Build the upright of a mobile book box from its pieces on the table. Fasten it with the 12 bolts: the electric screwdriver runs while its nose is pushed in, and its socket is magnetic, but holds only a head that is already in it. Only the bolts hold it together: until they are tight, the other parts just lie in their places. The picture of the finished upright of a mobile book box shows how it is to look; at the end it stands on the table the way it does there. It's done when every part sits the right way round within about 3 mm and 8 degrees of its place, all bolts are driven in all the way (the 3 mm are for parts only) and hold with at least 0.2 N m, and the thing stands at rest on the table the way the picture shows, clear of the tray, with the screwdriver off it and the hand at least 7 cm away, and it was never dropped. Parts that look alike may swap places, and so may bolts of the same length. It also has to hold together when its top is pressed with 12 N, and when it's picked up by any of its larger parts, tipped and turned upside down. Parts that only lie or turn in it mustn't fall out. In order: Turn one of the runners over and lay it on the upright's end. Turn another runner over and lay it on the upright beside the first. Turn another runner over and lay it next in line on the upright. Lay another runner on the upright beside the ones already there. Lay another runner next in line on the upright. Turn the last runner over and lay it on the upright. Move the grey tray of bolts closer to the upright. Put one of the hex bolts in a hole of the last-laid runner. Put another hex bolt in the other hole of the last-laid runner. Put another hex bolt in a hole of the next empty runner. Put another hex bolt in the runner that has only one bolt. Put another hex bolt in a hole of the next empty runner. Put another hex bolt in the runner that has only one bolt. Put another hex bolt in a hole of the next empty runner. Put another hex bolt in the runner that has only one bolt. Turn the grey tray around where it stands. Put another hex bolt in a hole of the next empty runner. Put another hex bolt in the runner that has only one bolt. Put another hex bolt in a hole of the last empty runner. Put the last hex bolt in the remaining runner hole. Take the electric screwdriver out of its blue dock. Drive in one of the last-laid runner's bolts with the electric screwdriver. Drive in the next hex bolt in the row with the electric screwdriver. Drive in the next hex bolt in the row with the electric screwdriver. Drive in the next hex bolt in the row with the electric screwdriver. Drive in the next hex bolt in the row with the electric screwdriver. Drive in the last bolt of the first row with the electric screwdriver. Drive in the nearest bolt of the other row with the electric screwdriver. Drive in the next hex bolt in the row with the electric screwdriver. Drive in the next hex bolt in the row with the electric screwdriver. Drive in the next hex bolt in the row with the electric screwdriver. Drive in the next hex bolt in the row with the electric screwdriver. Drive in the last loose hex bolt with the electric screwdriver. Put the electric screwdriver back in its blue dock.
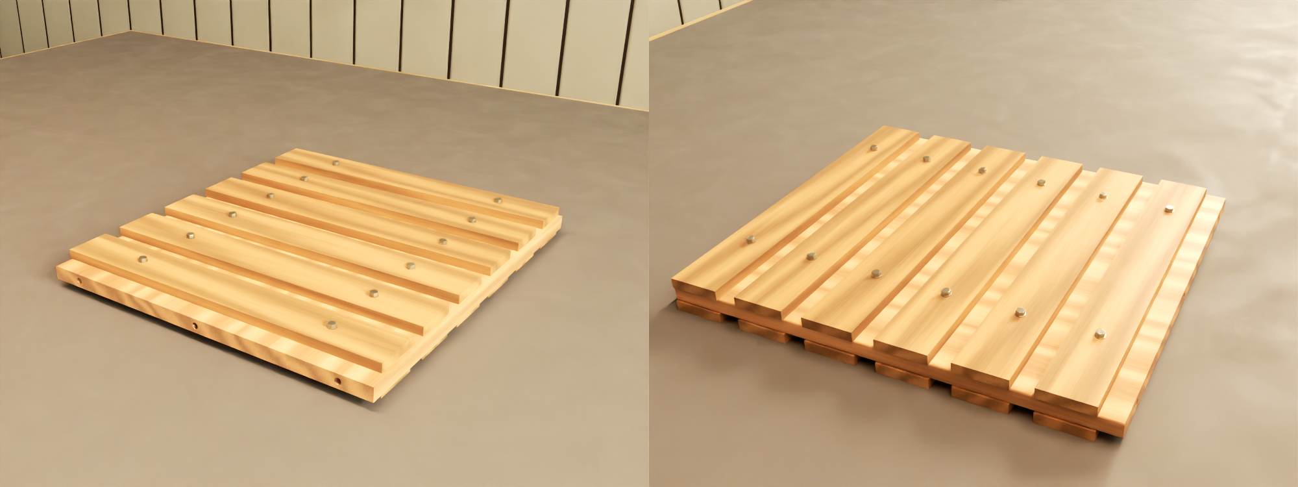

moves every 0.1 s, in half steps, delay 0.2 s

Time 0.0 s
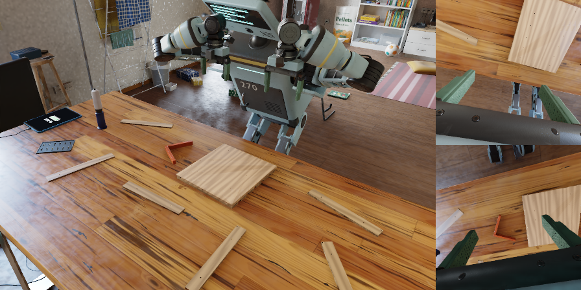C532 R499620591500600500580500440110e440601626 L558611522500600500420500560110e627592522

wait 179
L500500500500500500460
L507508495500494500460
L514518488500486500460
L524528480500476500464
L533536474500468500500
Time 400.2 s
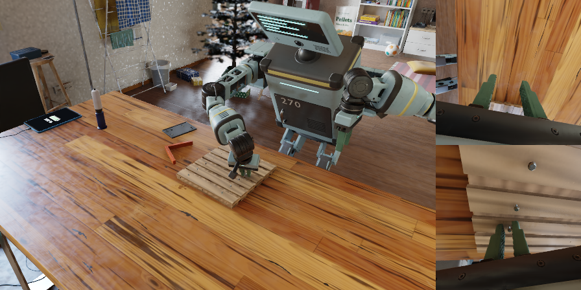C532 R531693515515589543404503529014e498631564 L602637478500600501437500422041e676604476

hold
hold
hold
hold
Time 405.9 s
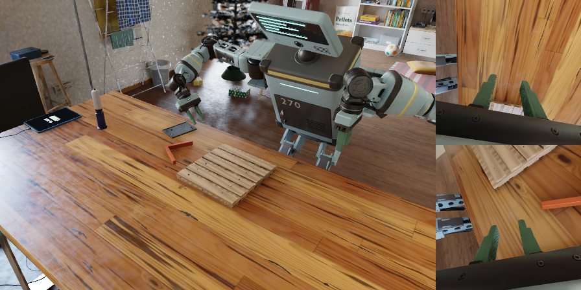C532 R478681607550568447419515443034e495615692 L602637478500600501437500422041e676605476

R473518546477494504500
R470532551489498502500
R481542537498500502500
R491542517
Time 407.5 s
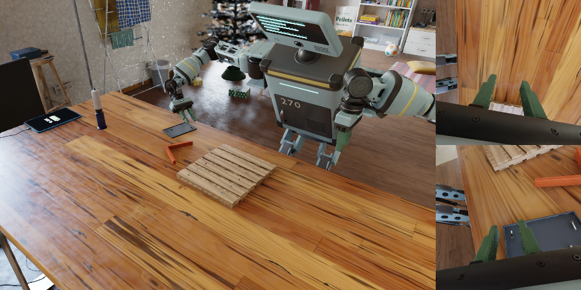C532 R469691621551558436422500437033e495618693 L602637478500600501437500422041e676604476

R498526498
R500522498
R500514500
R498508500
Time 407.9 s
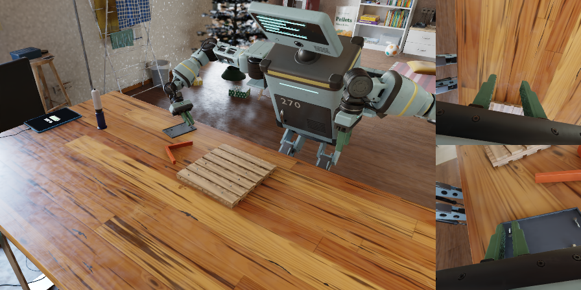C532 R469695620551558436422500437013e493619691 L602637478500600501437500422041e676604476

R498504500
R498502498
R496500497
R495500495
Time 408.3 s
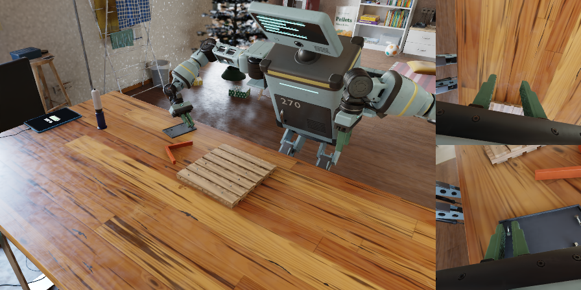C532 R469697620551558436422500437013e492620690 L602637478500600501437500422041e676604476

R495500495
R495502495
R496496497
R498488500500500500521
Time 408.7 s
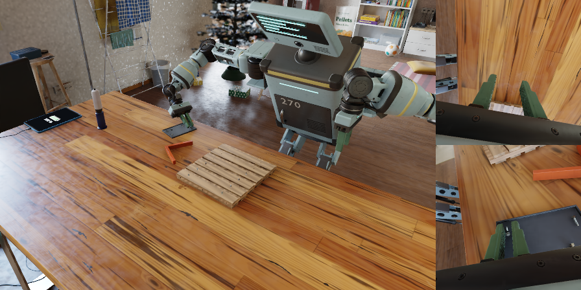C532 R468697619551558436422500437013e491620689 L602637478500600501437500422041e676604476

R502478502
R504468503
R504474503
hold
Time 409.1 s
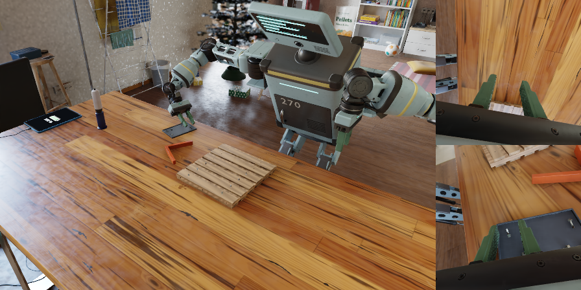C532 R468692619551558436422500437034e493619691 L602637478500600501437500422041e676604476

hold
hold
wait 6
R500500500500498500478
R500506500500492500500
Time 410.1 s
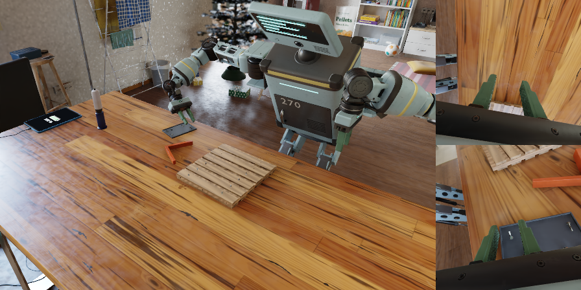C532 R468691620551558436422500437034e494618691 L602637478500600501437500422041e676604476

R500514500500488500500
R502518500500484498500
R504518501500482500500
R502516500500486500500
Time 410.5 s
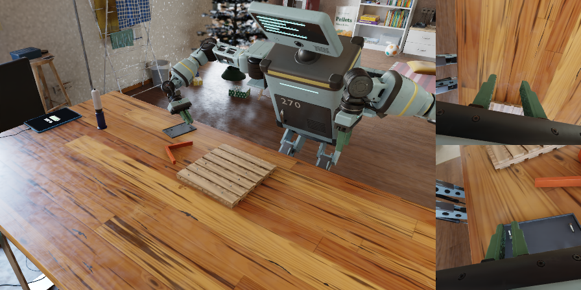C532 R468693620555558440427500432012e491620688 L602637478500600501437500422041e676604476

R500512500
R500510502500498500500
R500510500
R500510500
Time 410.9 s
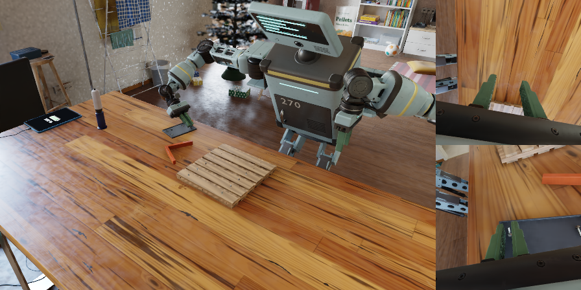C532 R468696620560557444432500427012e488621686 L602637478500600501437500422041e676604476

R500510500
hold
hold
hold
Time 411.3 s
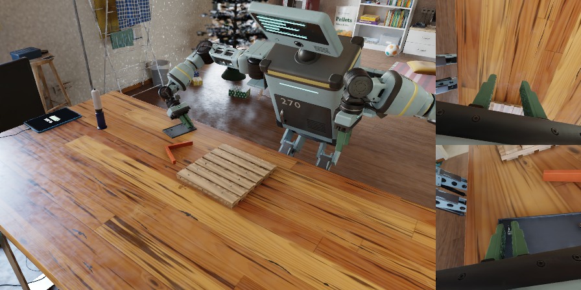C532 R468698620560557445432500426012e487621685 L602637478500600501437500422041e676604476

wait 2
R500502502500500500488
hold
R500502500
hold
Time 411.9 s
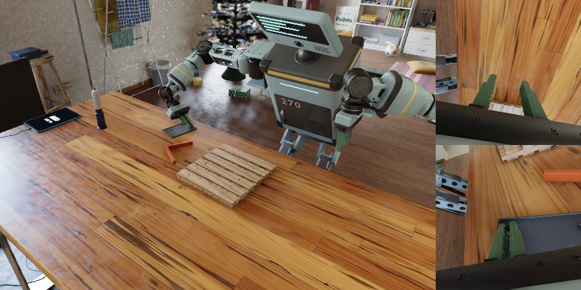C532 R468698620561557444432500426006e487621685 L602637478500600501437500422041e676604476

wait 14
R500488500
R500466500e517498517
R506446489
R511434472502500500500
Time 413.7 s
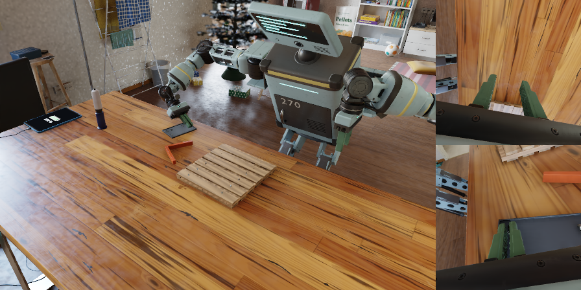C532 R468694620560557445432500426006e489621686 L602637478500600501437500422041e676605476

R513446466513502498500
R511476472525506499500
R514494470533508498500
R516498458535510498500
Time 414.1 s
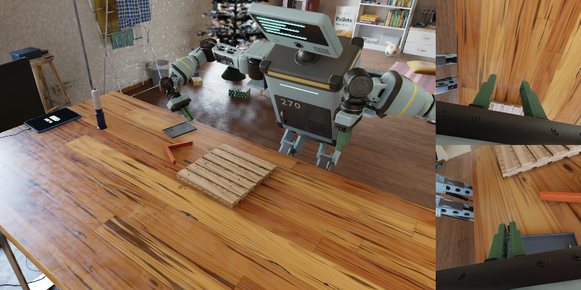C532 R471684614559562449431507428006e491619689 L602637478500600501437500422041e676605475

R517500450535510500500
R520500447534510502500
R523500445532512504500
R522500447532514504500
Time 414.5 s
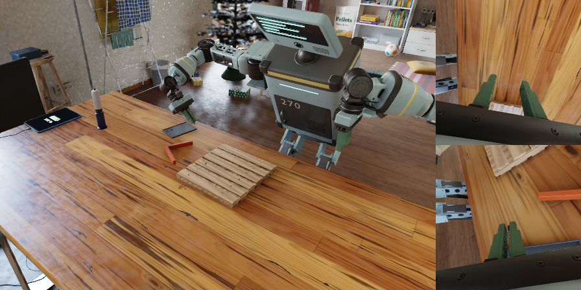C532 R475684604556574463426525437006e486619684 L602637478500600501437500422041e676605475

R522498449534514504500
R520498447534514504500
R520498447531514506500
R520498447531516508500e463508436
